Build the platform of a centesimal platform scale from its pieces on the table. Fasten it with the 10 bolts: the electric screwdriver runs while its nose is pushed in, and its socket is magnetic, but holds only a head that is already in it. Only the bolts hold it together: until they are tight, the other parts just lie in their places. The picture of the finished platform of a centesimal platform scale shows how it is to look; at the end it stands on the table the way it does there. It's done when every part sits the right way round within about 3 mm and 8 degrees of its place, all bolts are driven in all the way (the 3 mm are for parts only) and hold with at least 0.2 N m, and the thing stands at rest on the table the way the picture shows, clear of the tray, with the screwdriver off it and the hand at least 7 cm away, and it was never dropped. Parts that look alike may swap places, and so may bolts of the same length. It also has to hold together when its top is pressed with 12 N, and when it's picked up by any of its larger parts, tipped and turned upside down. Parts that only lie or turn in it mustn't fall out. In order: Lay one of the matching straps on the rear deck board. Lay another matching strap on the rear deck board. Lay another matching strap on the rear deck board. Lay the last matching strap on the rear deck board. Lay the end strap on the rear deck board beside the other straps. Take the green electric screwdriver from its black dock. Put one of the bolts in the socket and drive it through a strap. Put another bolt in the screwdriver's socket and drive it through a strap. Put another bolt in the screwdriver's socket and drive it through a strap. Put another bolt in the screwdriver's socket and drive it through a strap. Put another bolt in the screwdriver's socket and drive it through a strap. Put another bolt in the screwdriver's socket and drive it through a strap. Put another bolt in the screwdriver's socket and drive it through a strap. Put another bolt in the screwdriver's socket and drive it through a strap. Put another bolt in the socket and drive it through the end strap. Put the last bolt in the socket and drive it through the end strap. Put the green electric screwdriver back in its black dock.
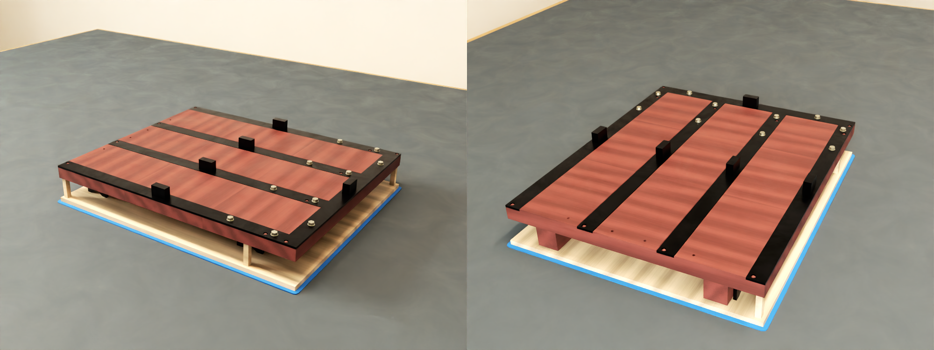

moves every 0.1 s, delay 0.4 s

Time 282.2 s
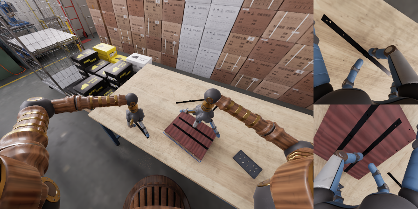C551 R572679353500600500568500573028t500476679i646500657m500524679r353500657e649621283 L460702366500600499424499435029t500524679i645500658m500476679r354500657e371601322 E500550

Lt500496500m500504500
hold
Lt500495500m500505500
Lt500495500m500505500
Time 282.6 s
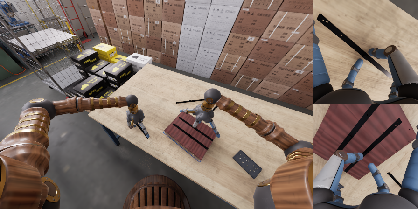C551 R572679353500600500568500573028t500476679i646500657m500524679r353500657e649621283 L460704366500600500424500435028t500524678i645500658m500476678r354500657e371602322 E500550

Lt500496500m500505500
Lt500495500m500506500
Lt500495500m500507499
Lt500495500m500507499
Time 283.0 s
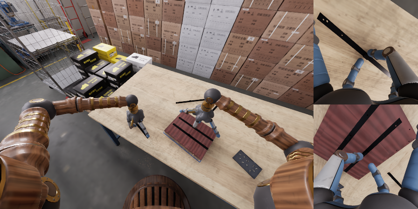C551 R572679353500600500568500573028t500476679i646500657m500524679r353500657e649621283 L460704366500600500424500435022t500520679i645500658m500478679r354500657e371602322 E500550

Lt500500499m500508499
Lt500501500m500508499
Lm500508499
Lm500509498
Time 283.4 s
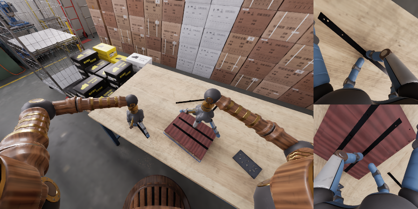C551 R572679353500600500568500573028t500476679i646500657m500524679r353500657e649621283 L460704366500600500424501435012t500513679i645500658m500482680r354500657e370602322 E500550

Lm500509498
Lt500495498i499500501m500510495r501500501
L498503497t500490495i495500504m500514491r507500506
L498502498t500488494i492500506m500518488
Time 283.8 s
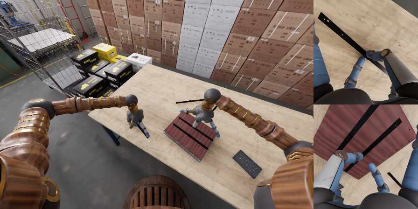C551 R572679353500600500568500573028t500476679i646500657m500524679r353500657e649621283 L460703366501600501424501435010t500515679i645500658m500485681r354500657e370602322 E500550

Li492500506m500517490r508500506
Li492500506r508500506
Lt500491495i492500505r508500506
Li492500505r508500505
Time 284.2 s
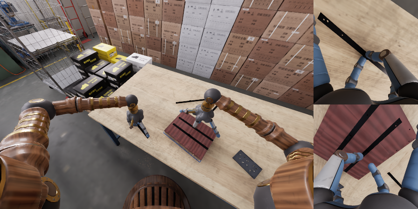C551 R572679353500600500568500573028t500476679i646500657m500524679r353500657e649621283 L460704366500600500424500435003t500512678i643500660m500490679r357500660e371602322 E500550

Li492500505r508500505
Li494500504r508500505
Li494500504r508500505
Li494500504r509500505
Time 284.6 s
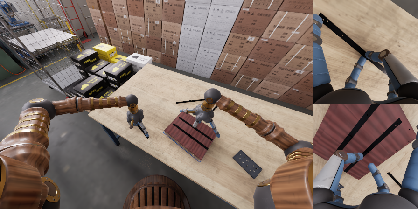C551 R572679353500600500568500573028t500476679i646500657m500524679r353500657e649621283 L460704366500600500424500435003t500512678i632500667m500490679r367500668e371602322 E500550

Li493500504m500516491r506500503
Li493500504
Li494500503r503500501
Lr503500501
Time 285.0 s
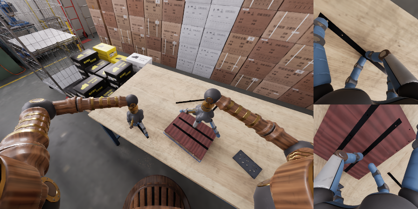C551 R572679353500600500568500573028t500476679i646500657m500524679r353500657e649621283 L460704366500600500424500435003t500512678i625500672m500490679r377500674e371602322 E500550

Lr503500501
hold
hold
R499497500t500498500m500502500e501495504 L499497498
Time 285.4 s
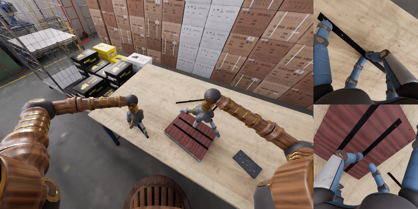C551 R572679353500600500568500573028t500476679i646500657m500524679r353500657e649621283 L460704366500600500424500435003t500512678i617500677m500490679r383500677e371602322 E500550

R499488502500499500500e506481511 L499487498t500490494
R500482509500497500500t500497500m500504500e507471519 L502477498500502500500m500516490
R502487524500493500500t500496500m500504500 L509473495500509500500
R504495537500489500500m500504500e494483527 L518476490500516500500e509482513
R505500543500486500500t500495500m500505500 L524486487499522500500
R505502545501486500500t500497500 L527493486499526500500
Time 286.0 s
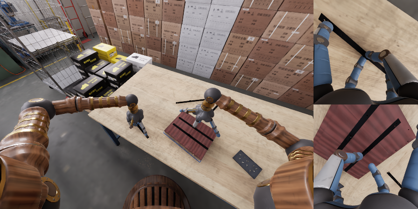C551 R572677353500600499567500574031t500475679i646500657m500525679r353500657e650618285 L460701366500600500424500435003t500512678i616500677m500490680r385500677e370600322 E500550

R505503545501486500500t500494500m500506500e487489527 L527496484500526500500
R506504544501486500500t500497500m500504500 L527495484500526500500
R505503544502486500500t500494500m500507500 L526495485500526499500e522492516
R504503544502485500500t500497500m500504500 L526496485500526499500
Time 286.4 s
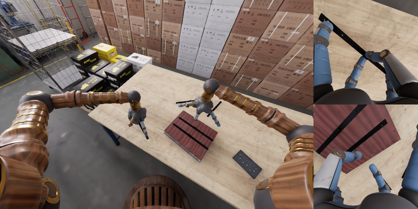C551 R574674368500600499555501584040t500470679i646500657m500529679r353500657e649609297 L467692362500600500411500454003t500512678i616500677m500490680r385500677e373594327 E500550

R504503545502485500500t500493500m500507500e480489529 L526496485500526500500
R505503545501486500500t500497500m500503500 L526496485499526500500
R504501545501486500500t500493500m500507500 L526496485499526499500
R504501545502486499500t500497500m500503500e472490529 L527496485500526499500e527494513
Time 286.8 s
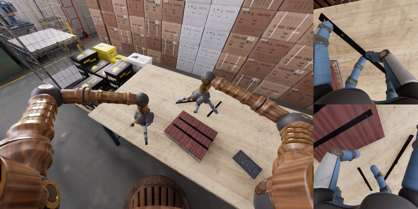C551 R576676388500600499536501593051t500465679i646500657m500535679r353500657e642604308 L480691356500600500400500493003t500512678i616500677m500490680r385500677e382590333 E500550

R505502544502486499500t500493500m500507500 L528496484500526500500
R506505540502487499500t500497500m500503500 L528496484500526500500
R505510531502488500500t500495500m500506500 L527495485500526499500
R503513521502490499500 L527495486500526499500e529493510
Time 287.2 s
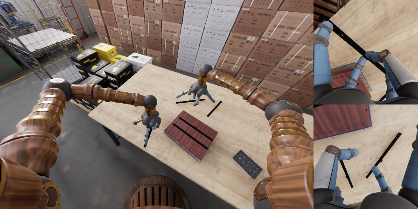C551 R578678409499600498513502599063t500459679i646500657m500541679r353500657e632599320 L492689349500600499406500534003t500512678i616500677m500490680r385500677e392588339 E500550

R501515510502493499500m500503500 L527496486500526499500
R500513502502495499500 L527496485500526499500
R500507498 L527497485500526500500
R500501499 L527497485500526500500m500515491
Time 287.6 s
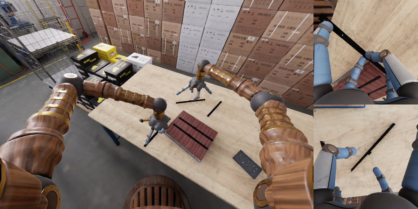C551 R580680426499600499493501600075t500453679i646500657m500547679r353500657e620597331 L504688343499600499427500568003t500512678i616500677m500490680r385500677e405585345 E500550

L528496484500526499500e533494506
R499499499500500500500e495498504 L527496485500526499500
L526496485500526500500
L526495485500526500500
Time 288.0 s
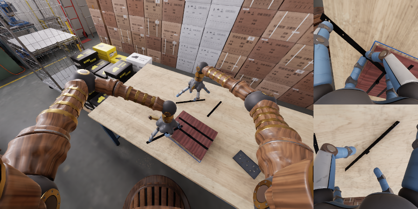C551 R581686429500600500485500599080t500450679i646500657m500550679r353500657e616599332 L517687337499600499461500592003t500512678i616500677m500490679r385500677e419583349 E500550

L527496484501526499500
L527496485501526499500
L524498486500526499500
L520501488500524500500e525498498
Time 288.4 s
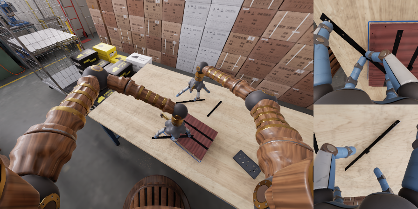C551 R581686430500600500485500599080t500450679i646500657m500550679r353500657e616598332 L529685331499600499501501600003t500512678i616500677m500490679r385500677e433579351 E500550

L513507492500521500500
L507511495500518499500
L501511497500513499500
L498507498500508499500
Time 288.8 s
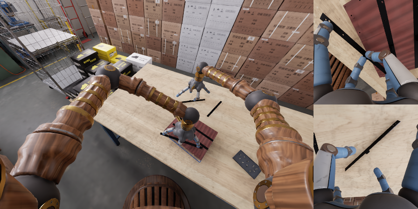C551 R580686430500600500485500599080t500450679i646500657m500550679r353500657e616598332 L541684324499600500541500591003t500512678i616500677m500490679r385500677e447579351 E500550

L498503499
R499498498
hold
hold
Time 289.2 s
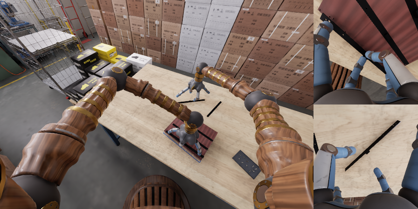C551 R580687430500600500485500599080t500450679i646500657m500550679r353500657e616598332 L545690322499600500565501576003t500512678i616500677m500490679r385500677e452581350 E500550

hold
hold
Lt500489494
hold
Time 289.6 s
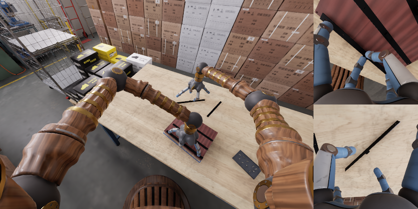C551 R580687429500600500485500599080t500450679i646500657m500550679r353500657e616598332 L545690322500600500566500575003t500512678i616500677m500490679r385500677e452581350 E500550

hold
hold
Lm500514492
hold
hold
Lm500515491
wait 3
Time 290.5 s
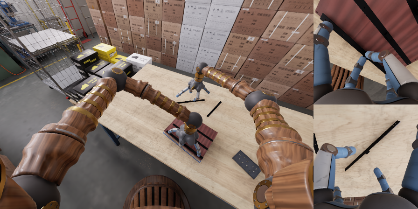C551 R580687429500600500485500599080t500450679i646500657m500550679r353500657e616598332 L544690322500600500566500575003t500512678i616500677m500490680r385500677e452581350 E500550

hold
hold
hold
hold
L499499499501501501500
hold
L500499499500500500500
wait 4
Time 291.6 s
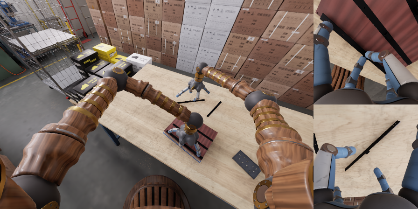C551 R580687429500600500485500599080t500450679i646500657m500550679r353500657e616598332 L545690322499600500567500574003t500512678i616500677m500490680r385500677e453581350 E500550

hold
hold
Lm500514492
hold
Lt500489493
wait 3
Lt500490494
hold
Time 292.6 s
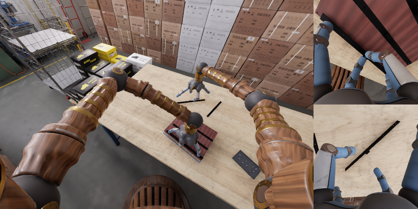C551 R580687429500600500485500599080t500450679i646500657m500550679r353500657e616598332 L545690322499600500567500574003t500511678i616500677m500489680r385500677e453581350 E500550

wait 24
Lm501515491
hold
L499501499
L498503498
L498504498
L499504499
hold
L499500499
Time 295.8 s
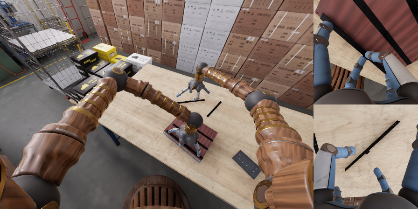C551 R580687429500600500485500599080t500450679i646500657m500550679r353500657e616598332 L545691322499600500567500574003t500511678i616500677m500489680r385500677e453582350 E500550

L499500499t500494497m500508496
Lt500499500m500501500
Lt500501500m500499500
Lt500502500m500499500
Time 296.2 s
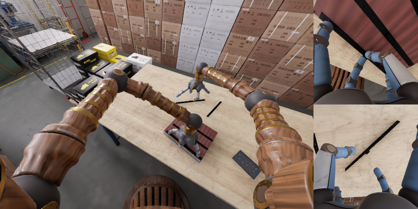C551 R580687429500600500485500599080t500450679i646500657m500550679r353500657e616598332 L544693322499600500567500574003t500511678i616500677m500489680r385500677e453583350 E500550

Lt500502499m500498499
hold
hold
Li507500497m500498500r493500497
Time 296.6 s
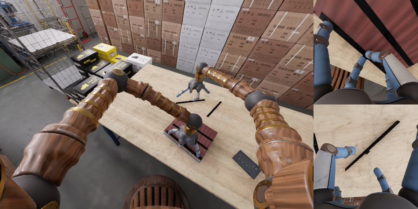C551 R580687429500600500485500599080t500450679i646500657m500550679r353500657e616598332 L544693322499600500567500574005t500512679i616500677m500488681r385500677e453583350 E500550

Lt500502501i517500491m500497500r481500490
Li519500489r480500488
Li516500489r484500489
L500499500i513500490r487500490
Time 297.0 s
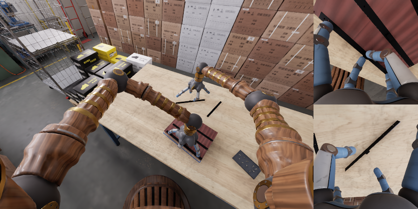C551 R580687429500600500485500599080t500450679i646500657m500550679r353500657e616598332 L544693322499600500567500574008t500514678i616500677m500486680r385500677e453583350 E500550

L500499501i510500492m500500499r490500492
L500499501i507500494r493500494
L500499501
L501499501e501499501
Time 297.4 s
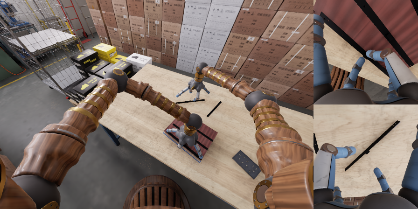C551 R580687429500600500485500599080t500450679i646500657m500550679r353500657e616598332 L544693322499600500567500574013t500516679i637500665m500484679r364500665e453583350 E500550

L501500501i501500499r499500499
L501499500
L500498500
hold
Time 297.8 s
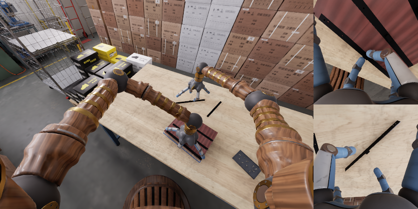C551 R580687429500600500485500599080t500450679i646500657m500550679r353500657e616599332 L545692323499600500567500574013t500516679i645500658m500484679r355500658e453582350 E500550

Lt500501500m499500500
R499499499 L498498497
L497492496t500503500m499497500
L498484497t500503500m500497500
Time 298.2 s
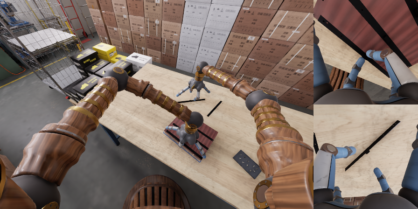C551 R580685429500600500485500599080t500450679i646500657m500550679r353500657e616597332 L545691324499600500567500574013t500516679i646500658m500483679r354500657e454581350 E500550

L499478499t500505500m500495500e497487501
L500476499
L500479499t500504500m500496500
L498486499
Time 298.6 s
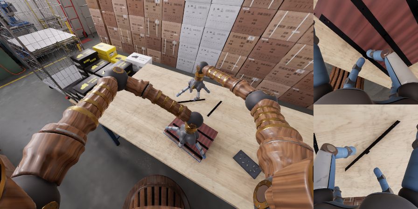C551 R580685429500600500485500599080t500450679i646500657m500550679r353500657e616598332 L545690323499600500567500574015t500517679i646500658m500483679r354500657e453580350 E500550

L499490499
hold
hold
L499499499
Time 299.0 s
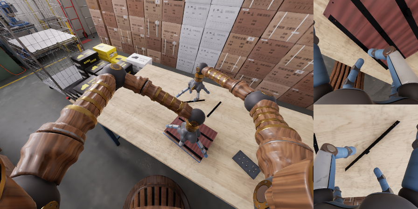C551 R580687429500600500485500599080t500450679i646500657m500550679r353500657e616599333 L545682323499600500567500574025t500522679i646500658m500478679r354500657e452576351 E500550

hold
hold
hold
hold
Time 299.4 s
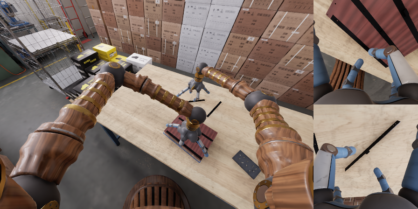C551 R580687429500600500485500599080t500450679i646500657m500550679r353500657e616598332 L545680323499600500567500574028t500524679i646500658m500477679r354500657e452575351 E500550

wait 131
R496502495
R492507489
R489512485
R487515483
R489517487
R495518494
R499517497
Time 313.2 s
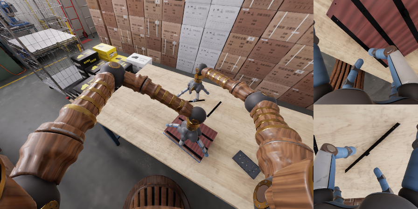C551 R578690427500600500485500599080t500450679i646500657m500550679r353500657e617601330 L545680323499600500567500574028t500524679i646500658m500477679r354500657e452575351 E500550

R499516498
R499513499e492504503
R499510499
R499505497
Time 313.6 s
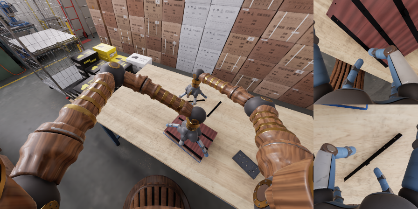C551 R575697423500600500485500599080t500450679i646500657m500550679r353500657e617605329 L545680323499600500567500574028t500524679i646500658m500477679r354500657e452575351 E500550

R500501495
R500499494
R500499493
R500499493
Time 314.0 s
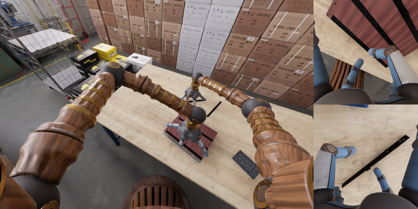C551 R575703422500600500485500599080t500450679i646500657m500550679r353500657e615607329 L545680323499600500567500574028t500524679i646500658m500477679r354500657e452575351 E500550

R500499494
R499499494
R500499494
R500499493
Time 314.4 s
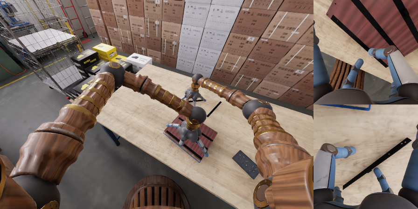C551 R576704420500600500485500599080t500450679i646500657m500550679r353500657e618608327 L545680323499600500567500574028t500524679i646500658m500477679r354500657e452575351 E500550

R500499493
R500499493
R500498494
R500492496
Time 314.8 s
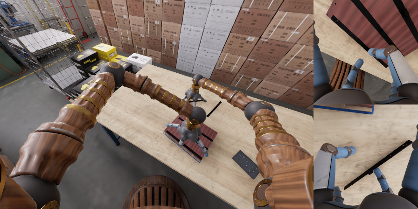C551 R576704418500600500485500599080t500450679i646500657m500550679r353500657e619609326 L545680323499600500567500574028t500524679i646500658m500477679r354500657e452575351 E500550

R500482498t500501500m500499500
R501473504t500505500m500495500e501486506
R503468511t500506500m500494500
R505471517t500510500m500490500
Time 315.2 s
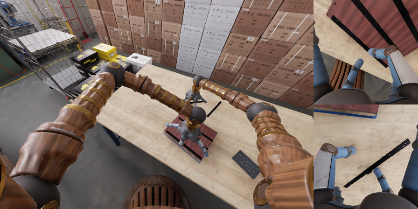C551 R576704416500600500485500599080t500450679i646500657m500550679r353500657e622609324 L545680323499600500567500574028t500524679i646500658m500477679r354500657e452575351 E500550

R507480520t500512500m500488500
R506486518t500512500m500488500
R505490512t500512500m500488500
R502494506t500511500m500488500
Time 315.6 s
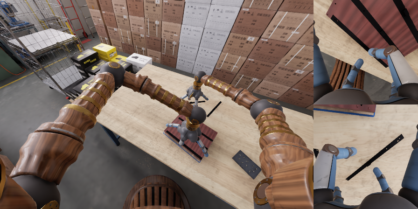C551 R577694418500600501485500599072t500455679i646500657m500546679r353500657e623604326 L545680323499600500567500574028t500524679i646500658m500477679r354500657e451575351 E500550

Rt500505498i499500501m500493497r501500501
Rt500513493i494500505m500480490r504500504
Rt500521488i492500506m500470482r508500507
Rt500522488i492500506m500469482r509500508
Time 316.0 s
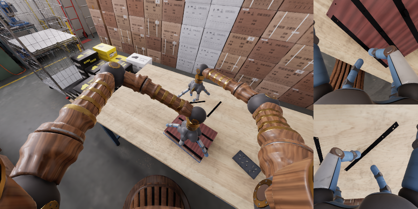C551 R580687426500600500485500599045t500469679i646500657m500533679r353500657e619600330 L545680323499600500567500574028t500524679i646500658m500477679r354500657e452575351 E500550

Rt500513493i492500506m500482489r509500507
Rt500506497i492500506m500492496r509500506
Rt500486508i509500493m500519512r492500493
Rt500487507i510500492
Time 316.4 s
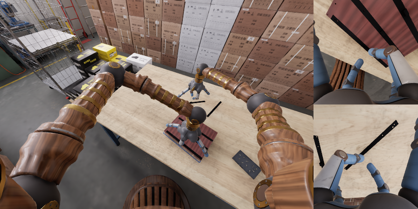C551 R580687426500600500485500599007t500486672i641500661m500512670r357500660e619600330 L545680323499600500567500574028t500524679i646500658m500477679r354500657e452575351 E500550

Ri511500492m500518510r488500491
hold
hold
hold
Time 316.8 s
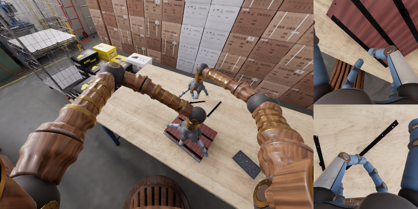C551 R580687426500600500485500599000t500488673i635500666m500506669r366500667e619600330 L545680323499600500567500574028t500524679i646500658m500477679r354500657e452575351 E500550

hold
Rt500499500
hold
Rt500499501
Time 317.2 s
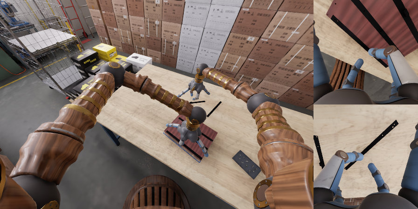C551 R580687426500600500485500599026t500478678i646500658m500523678r355500659e619600330 L545680323499600500567500574028t500524679i646500658m500477679r354500657e452575351 E500550

Rr498500498
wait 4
R500505499
R500514500e491505504
R499522499
R499525499
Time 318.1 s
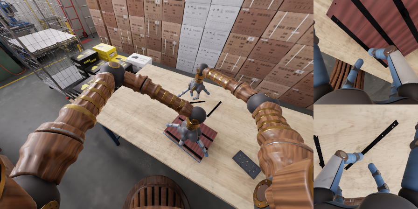C551 R580687426500600500485500599028t500476679i646500658m500523679r356500659e619600330 L545680323499600500567500574028t500524679i646500658m500477679r354500657e452575351 E500550

R499525499
R500522499
R499517498
R499511498
